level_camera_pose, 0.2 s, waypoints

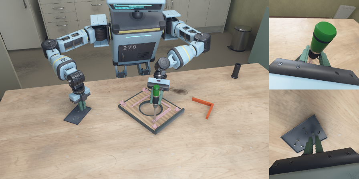R -316 843 946, 1 100 0, 65 -1 76, 9. L 97 707 831, -21 56 -80, -97 0 26, 31. Base. Camera 876, -1 60 80, 100 1 0
R421711486501600500565499576009 L524677458479556420403500526031 B500500500

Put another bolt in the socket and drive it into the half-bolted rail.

R421712487501600500565500576010 L524677458479556420403500526000
